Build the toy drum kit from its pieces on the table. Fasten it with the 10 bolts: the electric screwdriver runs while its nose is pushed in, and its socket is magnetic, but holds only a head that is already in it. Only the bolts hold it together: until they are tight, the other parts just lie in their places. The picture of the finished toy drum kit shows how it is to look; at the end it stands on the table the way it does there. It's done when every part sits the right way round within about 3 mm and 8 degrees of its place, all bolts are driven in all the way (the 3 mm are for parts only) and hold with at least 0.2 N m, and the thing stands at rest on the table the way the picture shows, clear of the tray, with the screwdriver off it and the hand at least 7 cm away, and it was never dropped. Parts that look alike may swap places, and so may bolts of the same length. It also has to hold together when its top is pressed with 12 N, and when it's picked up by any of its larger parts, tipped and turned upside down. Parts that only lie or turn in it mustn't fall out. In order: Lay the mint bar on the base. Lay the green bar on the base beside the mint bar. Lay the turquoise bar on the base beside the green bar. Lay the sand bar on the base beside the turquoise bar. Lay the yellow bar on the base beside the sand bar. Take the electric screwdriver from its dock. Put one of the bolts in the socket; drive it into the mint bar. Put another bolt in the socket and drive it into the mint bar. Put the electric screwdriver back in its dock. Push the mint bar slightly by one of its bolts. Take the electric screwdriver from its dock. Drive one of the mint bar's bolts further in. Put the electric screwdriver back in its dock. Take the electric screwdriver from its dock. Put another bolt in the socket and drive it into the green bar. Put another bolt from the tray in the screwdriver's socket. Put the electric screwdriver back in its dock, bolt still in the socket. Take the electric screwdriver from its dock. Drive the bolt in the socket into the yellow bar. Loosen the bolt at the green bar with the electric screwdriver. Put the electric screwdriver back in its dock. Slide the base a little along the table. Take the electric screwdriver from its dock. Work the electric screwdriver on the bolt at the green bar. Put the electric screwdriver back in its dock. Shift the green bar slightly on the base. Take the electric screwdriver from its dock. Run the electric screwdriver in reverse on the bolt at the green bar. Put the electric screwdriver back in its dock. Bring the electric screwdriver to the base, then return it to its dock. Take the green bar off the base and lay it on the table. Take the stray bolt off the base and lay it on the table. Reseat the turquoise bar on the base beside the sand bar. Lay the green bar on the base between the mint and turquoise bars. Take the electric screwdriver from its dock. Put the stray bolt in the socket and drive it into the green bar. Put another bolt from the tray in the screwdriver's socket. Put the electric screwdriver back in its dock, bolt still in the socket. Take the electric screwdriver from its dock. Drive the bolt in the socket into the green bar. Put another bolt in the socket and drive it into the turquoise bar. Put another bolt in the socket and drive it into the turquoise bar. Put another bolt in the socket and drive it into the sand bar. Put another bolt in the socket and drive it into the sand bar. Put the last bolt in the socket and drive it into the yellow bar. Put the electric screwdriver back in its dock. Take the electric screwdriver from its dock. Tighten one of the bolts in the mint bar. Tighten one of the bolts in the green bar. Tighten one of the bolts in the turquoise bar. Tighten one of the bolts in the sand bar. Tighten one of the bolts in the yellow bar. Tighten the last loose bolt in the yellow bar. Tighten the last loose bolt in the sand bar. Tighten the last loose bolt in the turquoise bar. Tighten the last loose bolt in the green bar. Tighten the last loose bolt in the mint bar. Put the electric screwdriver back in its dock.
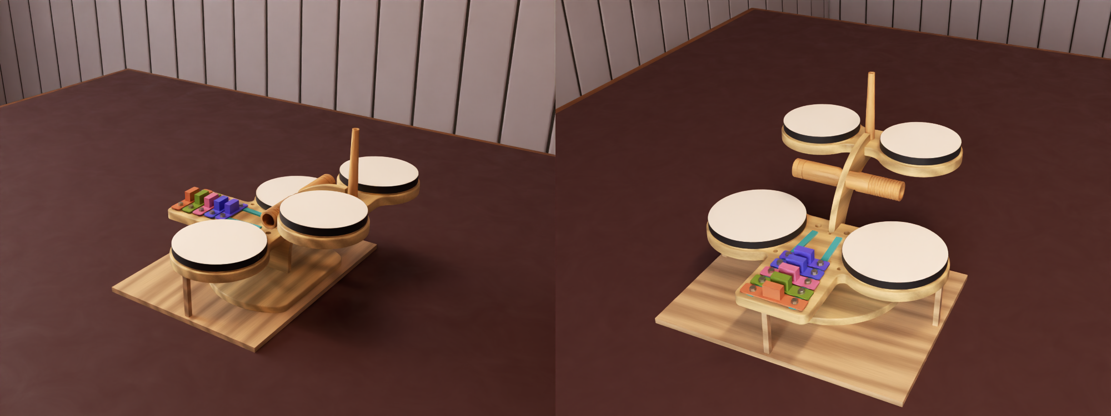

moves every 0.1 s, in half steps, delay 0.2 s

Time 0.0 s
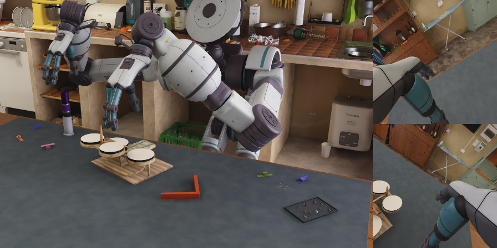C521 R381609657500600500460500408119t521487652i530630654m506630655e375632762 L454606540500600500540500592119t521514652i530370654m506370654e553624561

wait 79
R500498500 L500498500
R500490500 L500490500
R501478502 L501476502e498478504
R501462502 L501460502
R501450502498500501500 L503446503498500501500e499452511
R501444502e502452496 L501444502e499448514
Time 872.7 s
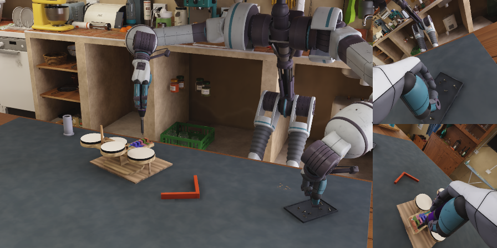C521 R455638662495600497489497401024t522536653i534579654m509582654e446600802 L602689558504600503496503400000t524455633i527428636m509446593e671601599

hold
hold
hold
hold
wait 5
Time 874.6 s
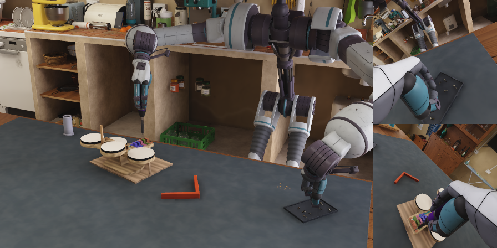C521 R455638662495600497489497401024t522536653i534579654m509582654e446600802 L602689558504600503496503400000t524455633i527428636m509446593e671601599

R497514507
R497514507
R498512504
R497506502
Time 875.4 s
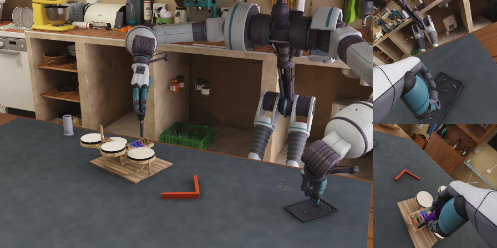C521 R454643663495600497489497401024t522536653i534579654m509582654e447597804 L602689558504600503496503400000t524455633i527428636m509446593e672601599

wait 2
R501500502
hold
R500500500
hold
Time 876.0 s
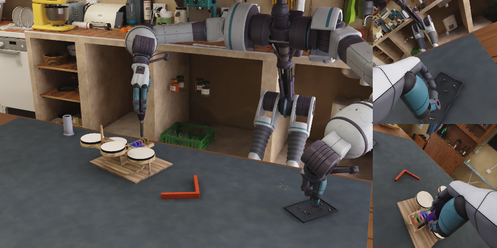C521 R454643663495600497489497401024t522536653i534579654m509582654e447596804 L602689558504600503496503400000t524455633i527428636m509446593e671601599

R500500500
R500500500
hold
R502500499
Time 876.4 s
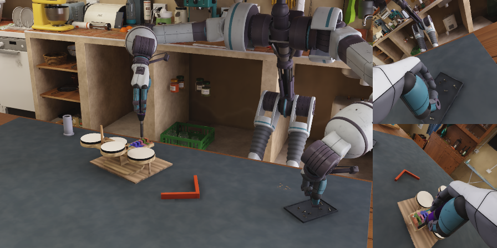C521 R454643663495600497489497401024t522536653i534579654m509582654e447597804 L602689558504600503496503400000t524455633i527428636m509446593e671601599

R500500500
hold
R501500502
Rt501524492
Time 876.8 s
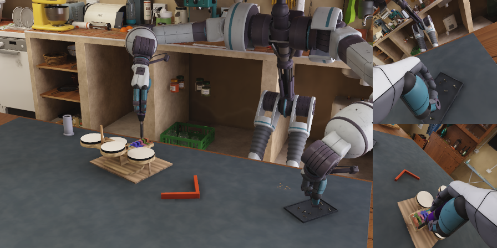C521 R454644663495600497489497401024t522536653i534579654m509582654e447597804 L602689558504600503496503400000t524455633i527428636m509446593e671601599

hold
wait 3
R500500500
hold
hold
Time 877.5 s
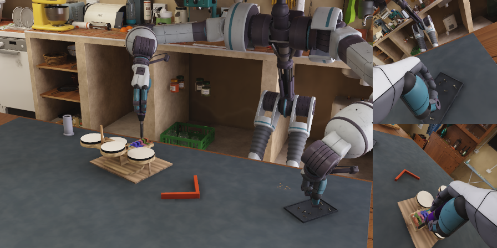C521 R454644663495600497489497401024t522536653i534579654m509582654e447597804 L602689558504600503496503400000t524455633i527428636m509446593e671601599

hold
hold
hold
R499498498
R500496496502500499500
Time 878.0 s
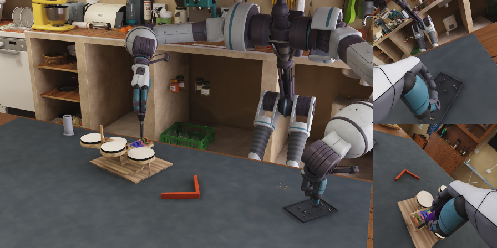C521 R454644663495600497489497401024t522536653i534579654m509582654e447597804 L602689558504600503496503400000t524455633i527428636m509446593e671601599

R505496492
R506496491
hold
R502498499
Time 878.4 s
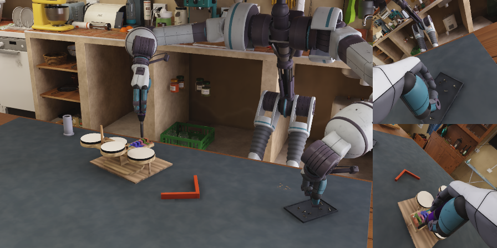C521 R455643662495600498489498401024t522536653i534579654m509582654e447601802 L602689558504600503496503400000t524455633i527428636m509446593e671601599

hold
hold
hold
hold
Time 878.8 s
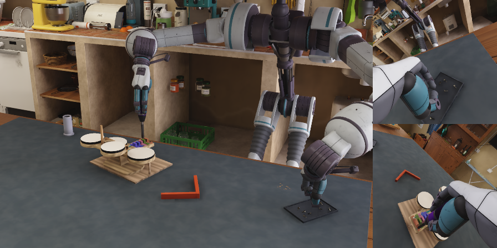C521 R455643662495600498489498401024t522536653i534579654m509582654e447602802 L602689558504600503496503400000t524455633i527428636m509446593e671601599

hold
hold
hold
hold
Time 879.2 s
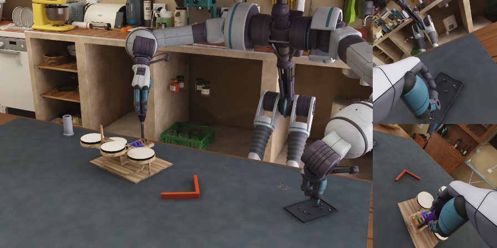C521 R455643662495600498489498401024t522536653i534579654m509582654e447602802 L602689558504600503496503400000t524455633i527428636m509446593e671601599

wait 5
R500500500
hold
R500502500
hold
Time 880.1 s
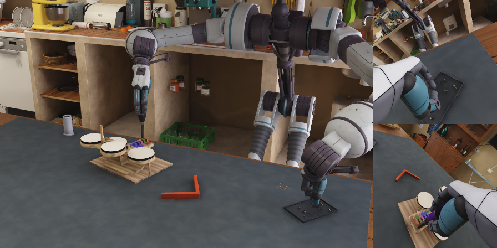C521 R455643662495600498489497401024t522536653i534579654m509582654e447602802 L602689558504600503496503400000t524455633i527428636m509446593e671601599

R501500502
hold
R499500503
hold
R498500501
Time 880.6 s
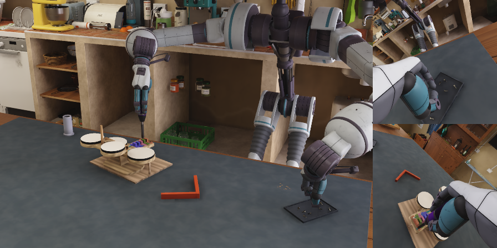C521 R455643662495600498489497401024t522536653i534579654m509582654e447601802 L602689558504600503496503400000t524455633i527428636m509446593e671601599

R497500499
R496500498
R498498497
R502500496
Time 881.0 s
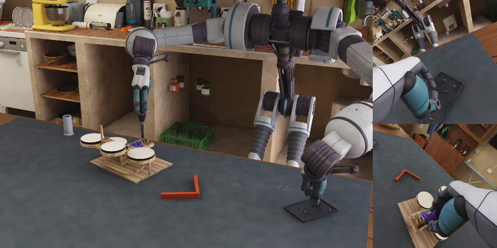C521 R455643662495600498489497401024t522536653i534579654m509582654e447601802 L602689558504600503496503400000t524455633i527428636m509446593e671601599

hold
R504498500
R503498501
R501498502
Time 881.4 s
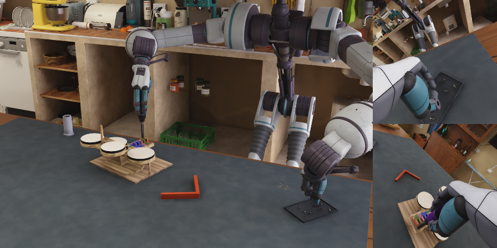C521 R455643661495600498489498401024t522536653i534579654m509582654e447603801 L602689558504600503496503400000t524455633i527428636m509446593e671601599

R502500503
R500500504
hold
R497498502
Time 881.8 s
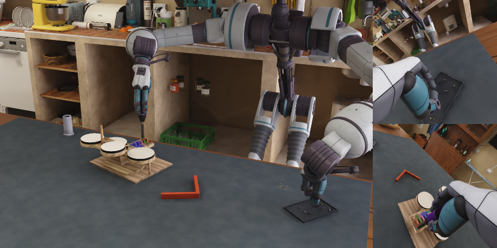C521 R455643662495600498489497401024t522536653i534579654m509582654e447601802 L602689558504600503496503400000t524455633i527428636m509446593e671601599

R496500500
R496500498
hold
R501498497
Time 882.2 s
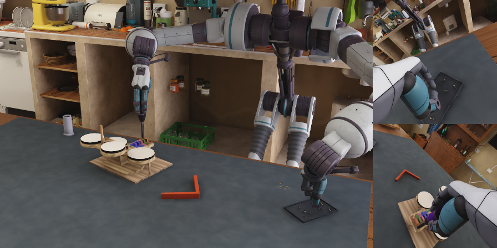C521 R455643662495600498489497401024t522536653i534579654m509582654e447601802 L602689558504600503496503400000t524455633i527428636m509446593e671601599

R501500497
R502500496
R503500498
R503498501
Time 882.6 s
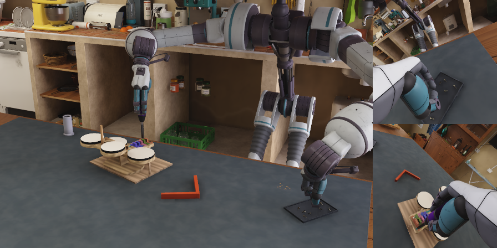C521 R455643661495600498489498401024t522536653i534579654m509582654e447603801 L602689558504600503496503400000t524455633i527428636m509446593e671601599

R502498503
hold
R499500503
hold
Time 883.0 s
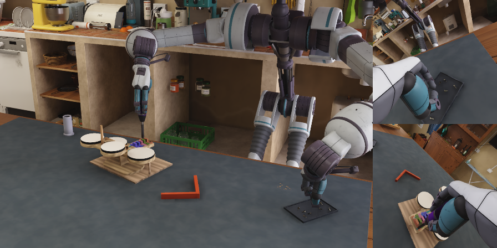C521 R455643662495600498489498401024t522536653i534579654m509582654e447602802 L602689558504600503496503400000t524455633i527428636m509446593e671601599

R498500501
hold
R499500498
hold
